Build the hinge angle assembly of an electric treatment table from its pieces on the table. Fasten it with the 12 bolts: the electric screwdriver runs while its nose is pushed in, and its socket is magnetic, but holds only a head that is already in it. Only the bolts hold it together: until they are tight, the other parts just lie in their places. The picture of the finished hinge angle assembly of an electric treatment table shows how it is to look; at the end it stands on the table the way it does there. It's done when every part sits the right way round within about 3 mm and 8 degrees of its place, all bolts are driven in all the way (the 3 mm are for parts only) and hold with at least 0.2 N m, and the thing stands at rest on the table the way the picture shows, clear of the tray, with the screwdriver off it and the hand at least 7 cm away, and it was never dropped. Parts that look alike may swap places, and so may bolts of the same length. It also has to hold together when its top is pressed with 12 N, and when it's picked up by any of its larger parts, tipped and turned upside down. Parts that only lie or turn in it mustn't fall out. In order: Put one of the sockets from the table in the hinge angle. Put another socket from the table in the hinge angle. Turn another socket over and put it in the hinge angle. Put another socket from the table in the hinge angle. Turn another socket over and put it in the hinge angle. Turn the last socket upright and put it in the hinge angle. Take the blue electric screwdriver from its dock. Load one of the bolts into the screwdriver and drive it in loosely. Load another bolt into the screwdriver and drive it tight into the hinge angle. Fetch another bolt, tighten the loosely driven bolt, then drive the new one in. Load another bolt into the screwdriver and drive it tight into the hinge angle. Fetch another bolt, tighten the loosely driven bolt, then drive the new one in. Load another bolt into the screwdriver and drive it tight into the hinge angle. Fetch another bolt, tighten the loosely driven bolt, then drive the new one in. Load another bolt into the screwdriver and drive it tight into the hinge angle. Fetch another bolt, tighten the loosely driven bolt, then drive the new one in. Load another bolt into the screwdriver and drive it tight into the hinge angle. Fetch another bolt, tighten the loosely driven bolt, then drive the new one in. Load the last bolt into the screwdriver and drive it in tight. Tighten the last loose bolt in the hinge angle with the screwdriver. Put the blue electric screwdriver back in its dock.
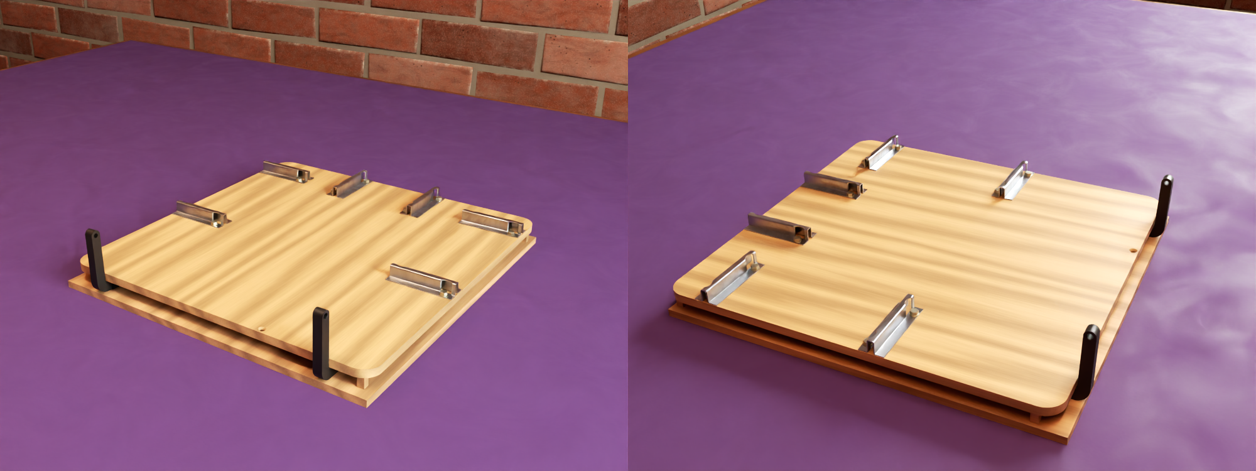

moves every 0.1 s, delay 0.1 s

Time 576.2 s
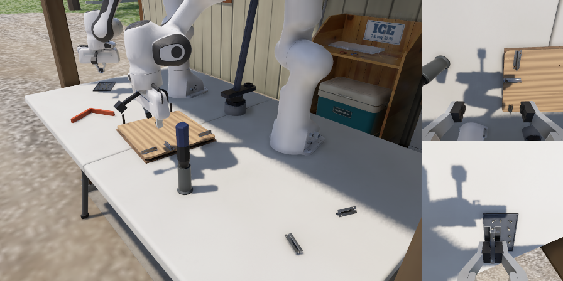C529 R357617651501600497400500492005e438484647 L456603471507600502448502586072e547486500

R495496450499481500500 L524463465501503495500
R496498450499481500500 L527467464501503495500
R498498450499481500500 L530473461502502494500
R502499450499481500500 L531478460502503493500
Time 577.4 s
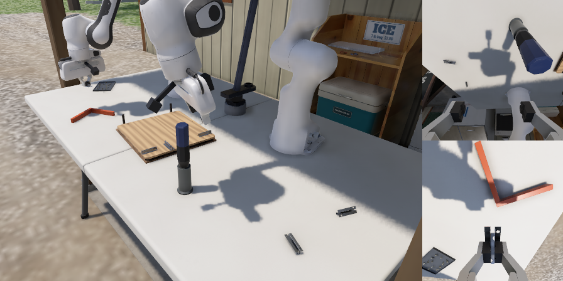C529 R361615589503600497440500420005e436486631 L495580425530595507462505592072e562483495

R524502453500481500500 L541510466502502494500
R526503454499481500500 L541516467503502494500
R528504455499481500500 L539523470503503494500
R531505455500481500500 L537528473502502495500
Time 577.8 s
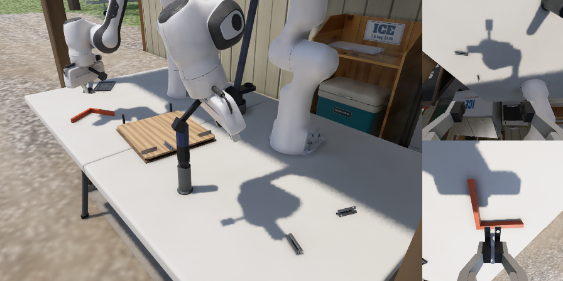C529 R370616569503600498464500407005e436488625 L512584410539592510466504594072e560484490

R533504457500481501500e505504483 L534533476502502495500
R534505459500481501500 L533537477502502495500
R536505460499481501500 L531539479502502496500e479513479
R537505462500482500500 L531541480502501496500
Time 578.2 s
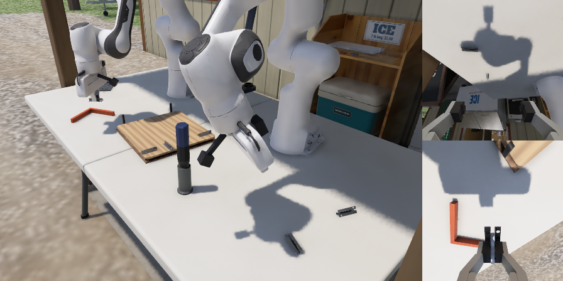C529 R384618551503600500492500400005e437489618 L527597399546588512469503595072e554488482

R539505463500482500500 L529542481502501496500
R539505464500482500500 L528544482501502497500
R541506466499482501500 L527544484501502497500
R542506467499482501500 L525544486501501497500
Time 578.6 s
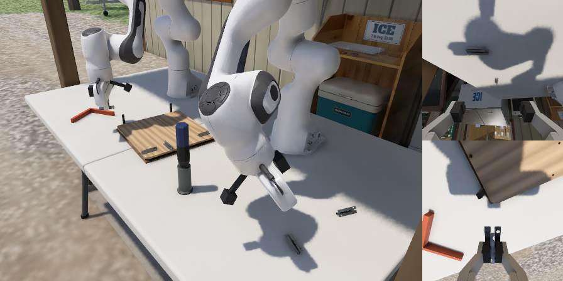C529 R400621535503600501518500402005e439492612 L539614391551585515471501596072e545495472

R543506469499482500500 L522539488501501497500
R542505470500483500500 L518532490501501498500
R537505475500485501500 L511522493500501499500
R531504479499488501500e508506487 L507514496
